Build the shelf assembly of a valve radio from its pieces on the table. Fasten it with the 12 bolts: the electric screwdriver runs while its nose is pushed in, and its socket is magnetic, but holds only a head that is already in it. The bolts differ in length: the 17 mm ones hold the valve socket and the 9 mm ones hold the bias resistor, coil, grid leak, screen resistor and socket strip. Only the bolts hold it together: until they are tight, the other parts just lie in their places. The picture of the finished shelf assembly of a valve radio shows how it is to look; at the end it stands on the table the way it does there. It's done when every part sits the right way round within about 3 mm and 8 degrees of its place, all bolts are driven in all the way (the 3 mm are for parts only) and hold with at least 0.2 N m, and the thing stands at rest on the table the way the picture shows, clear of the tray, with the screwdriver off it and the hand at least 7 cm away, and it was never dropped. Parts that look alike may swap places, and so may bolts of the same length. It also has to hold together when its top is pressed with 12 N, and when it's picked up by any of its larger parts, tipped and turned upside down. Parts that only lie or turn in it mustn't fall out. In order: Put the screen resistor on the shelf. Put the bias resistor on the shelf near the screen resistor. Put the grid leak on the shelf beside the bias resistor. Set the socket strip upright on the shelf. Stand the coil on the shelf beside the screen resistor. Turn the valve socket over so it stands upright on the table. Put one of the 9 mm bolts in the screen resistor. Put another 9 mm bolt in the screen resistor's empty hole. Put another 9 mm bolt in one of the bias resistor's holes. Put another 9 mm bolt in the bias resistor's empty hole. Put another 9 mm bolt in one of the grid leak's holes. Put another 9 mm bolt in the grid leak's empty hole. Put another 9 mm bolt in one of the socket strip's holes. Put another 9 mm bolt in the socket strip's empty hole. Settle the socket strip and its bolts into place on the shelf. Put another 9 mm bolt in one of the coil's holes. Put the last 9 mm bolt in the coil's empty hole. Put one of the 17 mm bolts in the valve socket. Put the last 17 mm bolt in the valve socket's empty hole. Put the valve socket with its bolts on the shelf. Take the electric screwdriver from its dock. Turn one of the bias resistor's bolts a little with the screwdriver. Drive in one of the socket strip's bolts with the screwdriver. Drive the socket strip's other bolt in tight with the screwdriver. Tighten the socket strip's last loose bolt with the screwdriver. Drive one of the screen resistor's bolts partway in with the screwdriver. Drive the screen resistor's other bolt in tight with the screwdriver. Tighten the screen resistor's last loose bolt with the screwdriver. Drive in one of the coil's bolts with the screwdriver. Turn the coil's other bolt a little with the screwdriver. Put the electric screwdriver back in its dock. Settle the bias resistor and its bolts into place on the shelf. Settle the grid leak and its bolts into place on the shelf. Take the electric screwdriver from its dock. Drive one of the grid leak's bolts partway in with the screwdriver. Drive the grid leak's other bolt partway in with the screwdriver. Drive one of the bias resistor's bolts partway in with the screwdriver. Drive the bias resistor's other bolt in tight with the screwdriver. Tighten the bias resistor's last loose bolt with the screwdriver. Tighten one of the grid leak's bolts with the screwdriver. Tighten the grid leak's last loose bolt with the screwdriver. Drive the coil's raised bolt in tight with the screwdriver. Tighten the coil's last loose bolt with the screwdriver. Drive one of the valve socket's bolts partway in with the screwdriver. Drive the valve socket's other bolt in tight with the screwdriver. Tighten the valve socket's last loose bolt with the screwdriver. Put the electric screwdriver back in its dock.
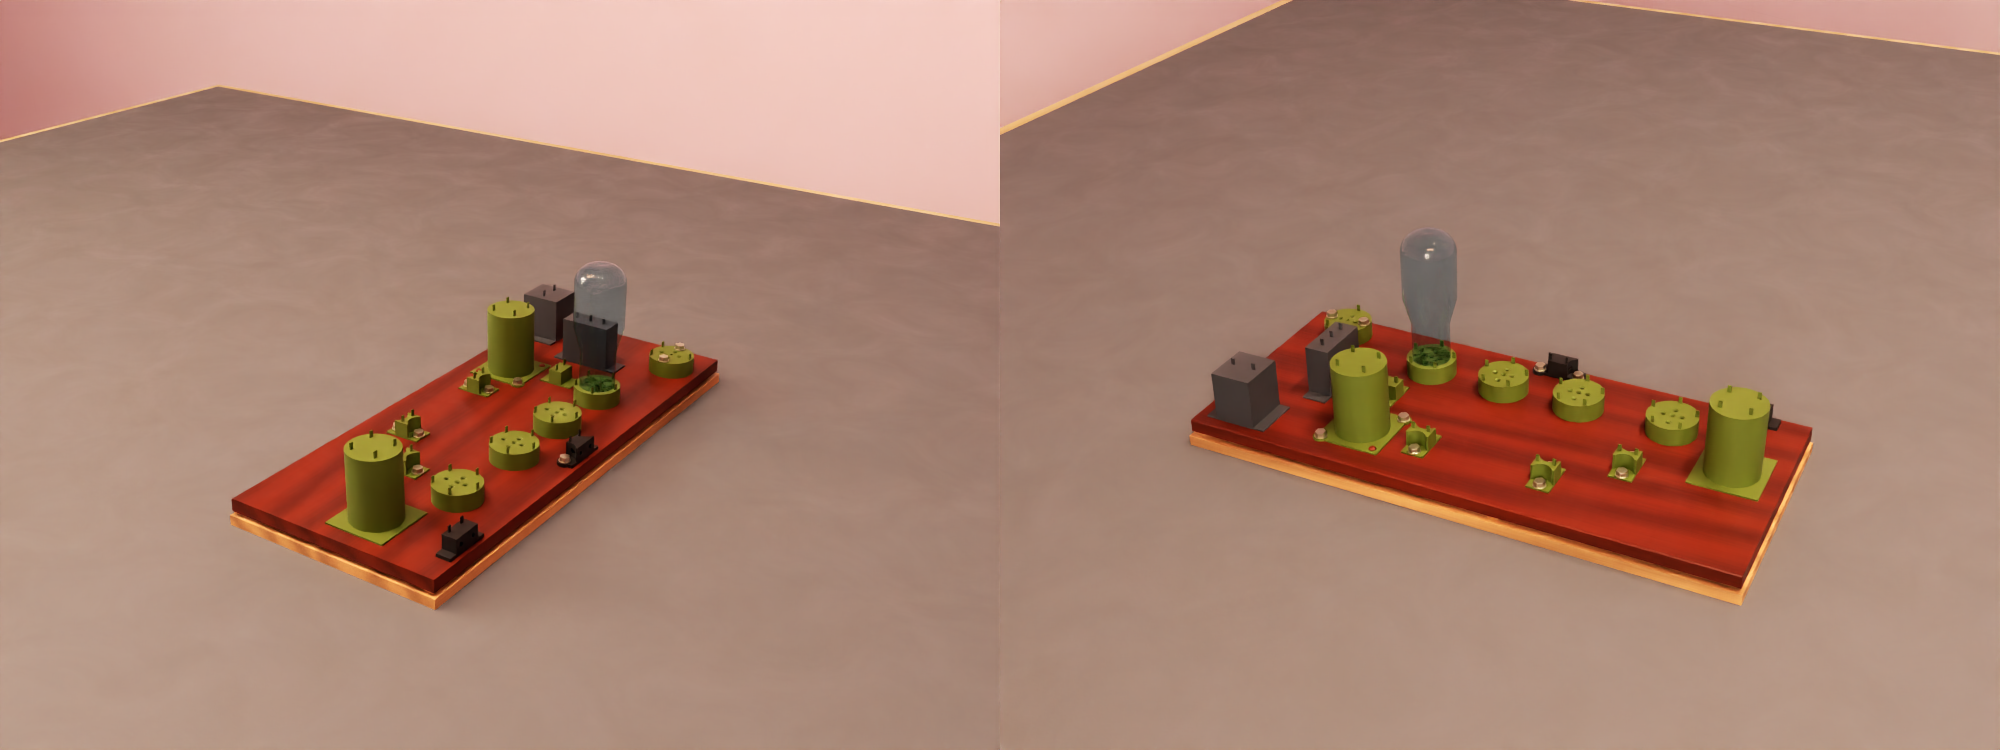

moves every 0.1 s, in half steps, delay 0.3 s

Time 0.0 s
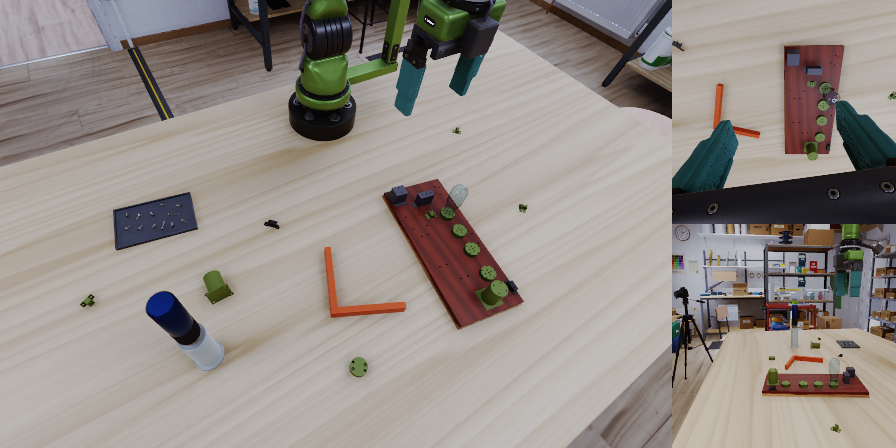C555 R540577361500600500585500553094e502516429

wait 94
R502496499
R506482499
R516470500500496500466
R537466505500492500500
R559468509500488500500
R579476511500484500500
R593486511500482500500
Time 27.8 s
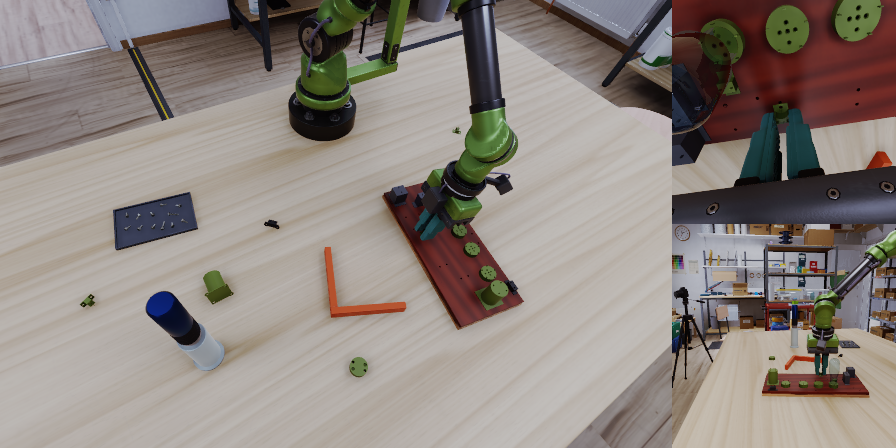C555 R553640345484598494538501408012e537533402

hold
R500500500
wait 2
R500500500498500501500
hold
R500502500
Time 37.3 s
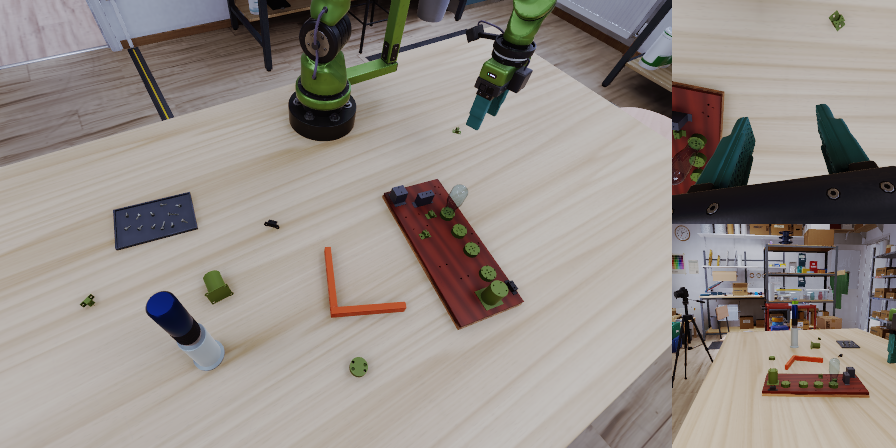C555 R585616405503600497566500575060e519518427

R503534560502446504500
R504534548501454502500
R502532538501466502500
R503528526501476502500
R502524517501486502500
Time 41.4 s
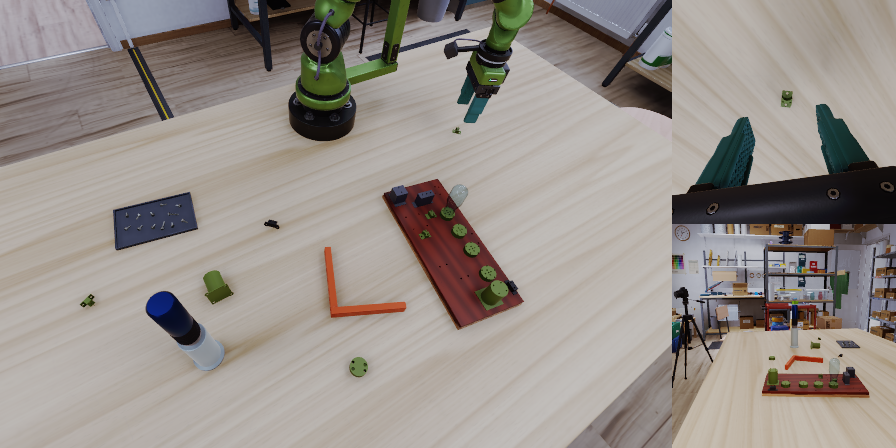C555 R587631430499600500496500600060e529522428

R506532499500536500475
R504550500500528500500
R503554501500516500500
R503546501
R503536501500502500500
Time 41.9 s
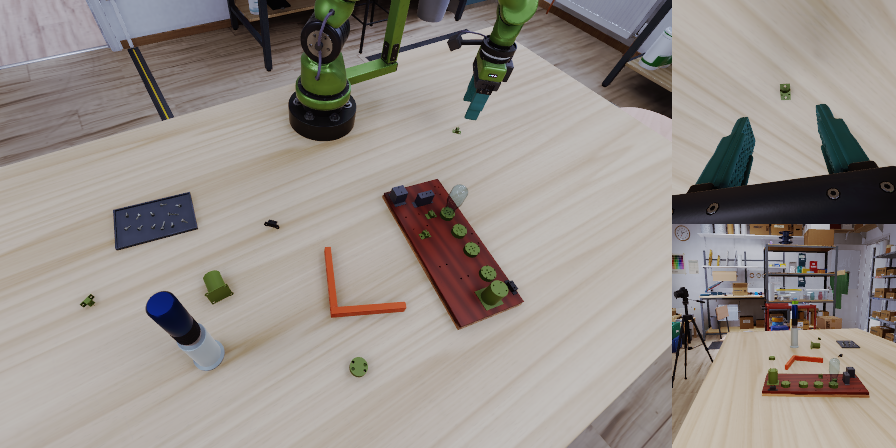C555 R589630430500600500518500598060e530522428

R500526500500502500500
R500518500
R500510500
hold
hold
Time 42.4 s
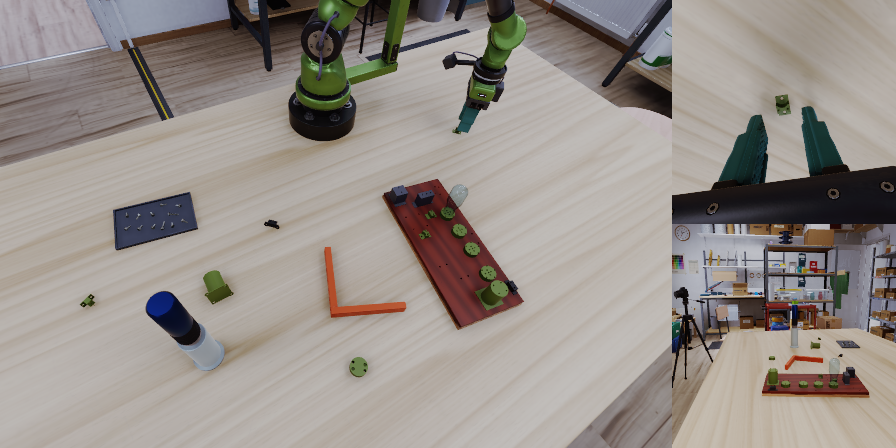C555 R589642430500600500526500596035e538526428

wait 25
R500500500500500500484
R500504500
R500508500
R498512501
R498512501
R500510500
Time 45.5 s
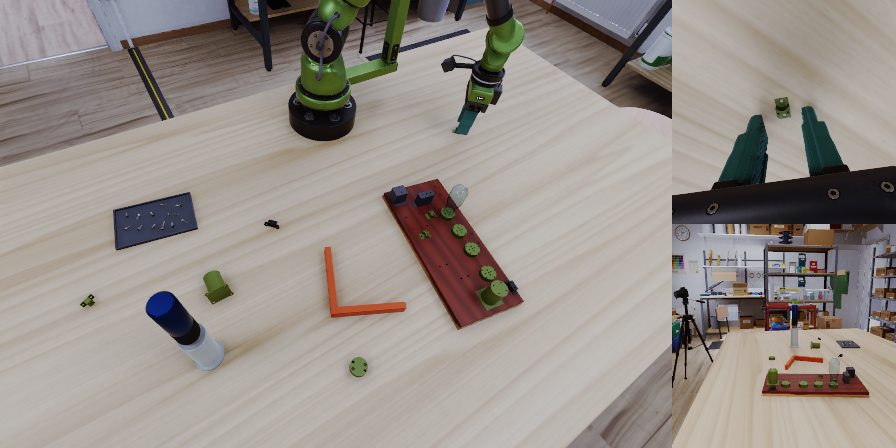C555 R589643430500600500526500596035e539527427

R500510500500500500481
hold
hold
hold
hold
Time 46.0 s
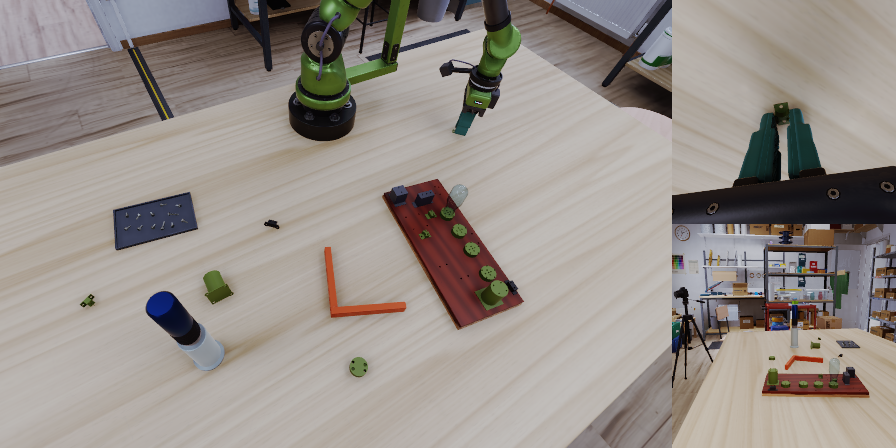C555 R589646430500600500526500596012e541528427

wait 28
R499502498
R498490492
R498476480499496498500
R500468462499492498500
R499468444500490500500
R497472428500488500500
R497476420500484500500
R496478413500484500500
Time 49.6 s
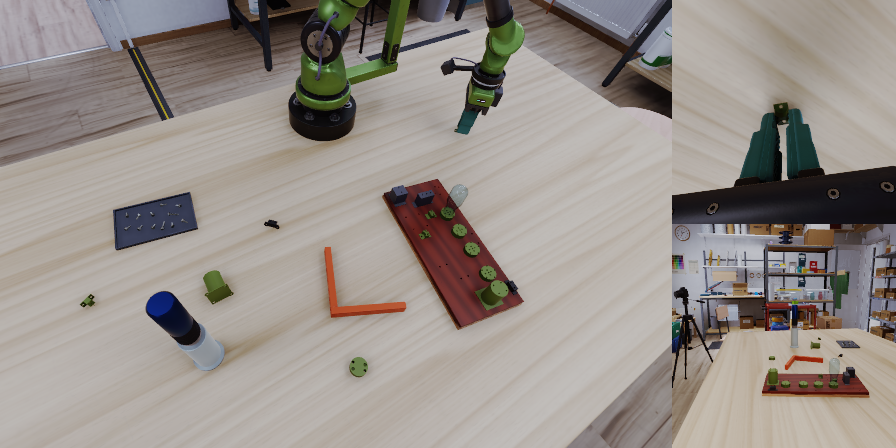C555 R589642425500600500524500597012e537526426

R495478412500484500500
R495480412499484498500
R494484410499484498500
R494490410500486500500
R494492410500486500500
